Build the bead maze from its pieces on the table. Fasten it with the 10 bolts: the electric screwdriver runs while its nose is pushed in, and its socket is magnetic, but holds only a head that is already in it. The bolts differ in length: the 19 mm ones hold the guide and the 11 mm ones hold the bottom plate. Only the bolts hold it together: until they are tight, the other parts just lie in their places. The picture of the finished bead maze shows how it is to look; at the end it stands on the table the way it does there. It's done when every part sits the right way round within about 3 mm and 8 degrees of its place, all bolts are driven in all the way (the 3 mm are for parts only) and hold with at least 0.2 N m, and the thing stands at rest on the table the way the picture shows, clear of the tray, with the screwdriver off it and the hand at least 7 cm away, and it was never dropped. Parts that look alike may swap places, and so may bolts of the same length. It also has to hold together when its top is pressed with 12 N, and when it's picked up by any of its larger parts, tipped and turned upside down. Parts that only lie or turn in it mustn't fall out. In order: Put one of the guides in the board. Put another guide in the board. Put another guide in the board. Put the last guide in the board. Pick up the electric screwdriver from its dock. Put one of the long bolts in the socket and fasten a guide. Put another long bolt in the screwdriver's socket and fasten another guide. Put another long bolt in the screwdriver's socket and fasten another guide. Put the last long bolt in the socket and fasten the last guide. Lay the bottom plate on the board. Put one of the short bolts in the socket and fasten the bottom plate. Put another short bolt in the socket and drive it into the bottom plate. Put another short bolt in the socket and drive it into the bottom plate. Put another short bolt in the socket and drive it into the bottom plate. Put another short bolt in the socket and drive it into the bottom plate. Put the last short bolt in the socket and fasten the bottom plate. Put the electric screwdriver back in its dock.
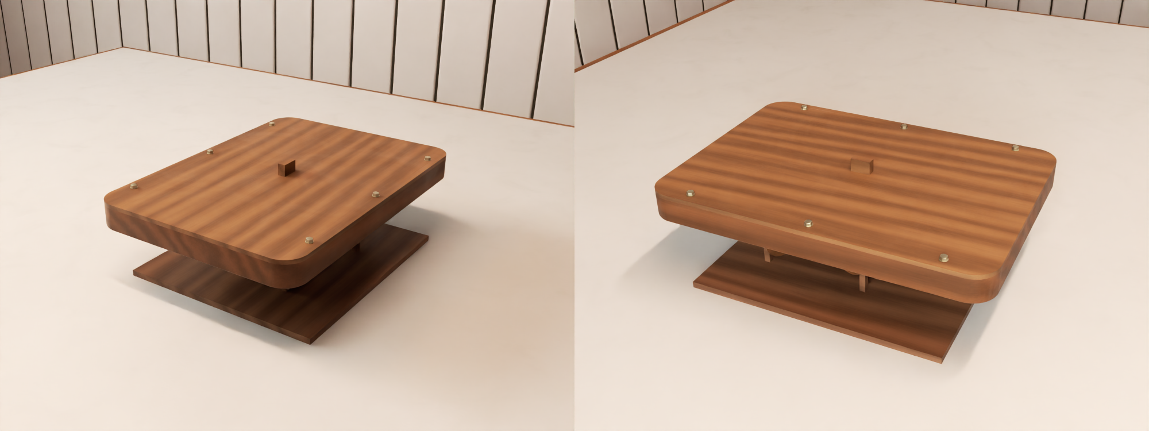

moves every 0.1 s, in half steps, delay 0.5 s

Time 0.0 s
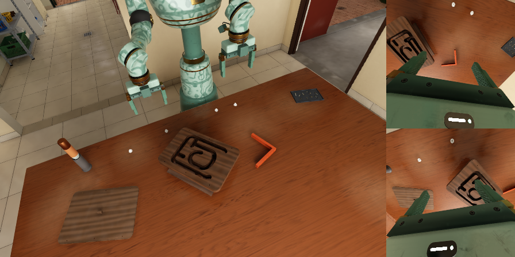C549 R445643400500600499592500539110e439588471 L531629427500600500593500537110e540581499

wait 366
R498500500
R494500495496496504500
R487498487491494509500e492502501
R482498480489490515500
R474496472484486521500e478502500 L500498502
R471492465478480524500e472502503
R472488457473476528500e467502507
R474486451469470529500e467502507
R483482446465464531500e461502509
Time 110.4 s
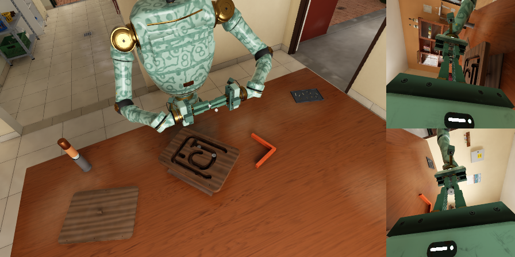C549 R502660418593501537500400500017e395675441 L502661416408500461500600499022e577661506

L512500505
L525500512
L541500518
R498500500498500502500 L548500520
R491506491493494509500 L547500518e506502527
R484512478488488521500 L535502517500502498508
R475518466481480534500 L514514521501504486500
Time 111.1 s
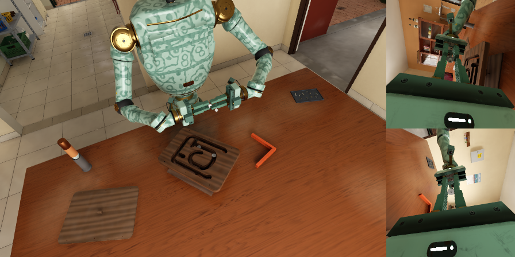C549 R502660418593500537500400500017e395675441 L504661417408500461500600499023e578661507

R468522459474476544500e494436411 L497528528504506472500
R458528450469472553500 L490544539508508457500
R451532441467470557500 L487554551511510447500
R448534435466468561500 L491558553511512441500
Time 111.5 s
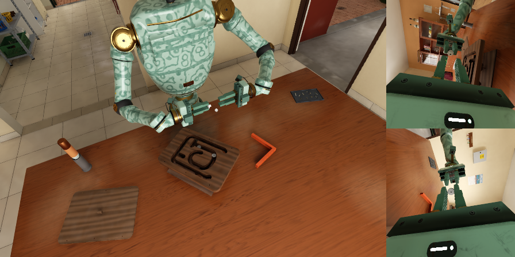C549 R500661416591509541507400505017e394672436 L514661421408501462501600500029e580659513

R448534433464468561500 L493558556514512439500
R450532433464468561500 L495556556513512441500
R448528435464468561500 L497556558511512441500
R447526437464468561500 L499556558512512439500
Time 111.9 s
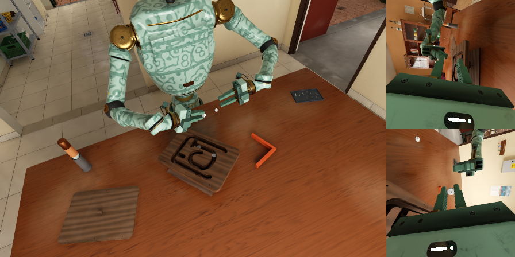C549 R494666407576542550533409525017e393661422 L513668427409523466523597503031e585654515

R451524441465468559500 L499556556512512439500
R457522446467468555500 L497552556514512439500
R462522452471472552500e561472491 L495550556514512439500
R469528461476478540500 L497548554512512439500
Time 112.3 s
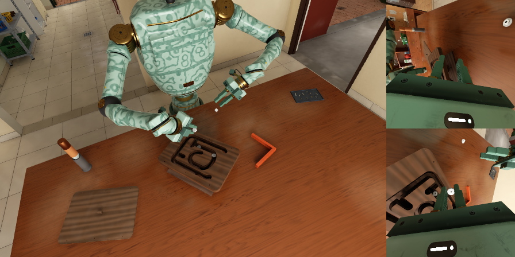C549 R481675392532583546559444559017e403639404 L511682441428566479566575508031e592643512

R478536472484484527500 L500546550511510441500
R489534483490490517500 L500540542511508449500
R499528494495494510500 L499530532510508461500e455516440
R504522502 L498516518506506478500
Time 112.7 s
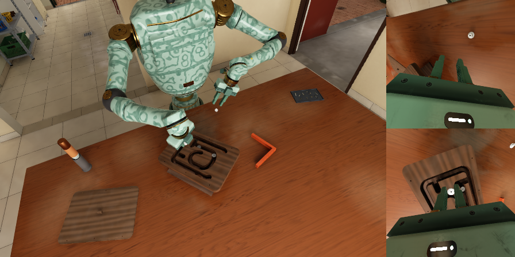C549 R471680379487595527558485580017e416629399 L510694452462592491592539506031e589644501

R502516504 L499506508
R500510504
hold
L498500502
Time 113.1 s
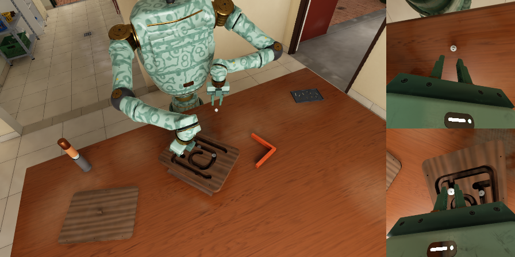C549 R468686375471594518553500585017e422630400 L510702461496600499600504502031e581647487

hold
L498500502500500498500
hold
L500498500500500500500
